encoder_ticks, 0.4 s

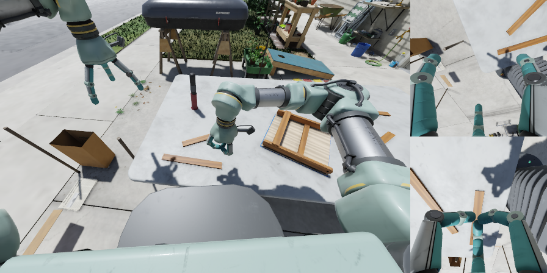R joints 88 28 -90 119 -128 110 91, 408 -86 901, 0 -1 -100, -81 58 0, 4, tips 0 -14 134, 7 3 131, -7 3 131. L joints 120 38 -109 77 -107 118 -94, 553 282 1098, 0 0 -100, 0 -100 0, 142, tips 0 82 147, 71 -41 147, -71 -41 147. Torso joints 330. Base. Head -3 51. Camera 103 -3 1359, 63 -3 -77, -5 -100 0
3046,2370,1024,3401,592,3296,3082,4,0,-14,134,7,3,131,-7,3,131,3412,2485,811,2926,825,3388,983,142,0,82,147,71,-41,147,-71,-41,147,330,0,0,2048,2013,2623

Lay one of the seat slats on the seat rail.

2970,2324,929,3371,524,3183,2911,59,0,-37,139,33,19,140,-33,19,140,3412,2486,811,2926,826,3388,983,142,0,82,147,71,-41,147,-71,-41,147,330,0,0,2048,2013,2623
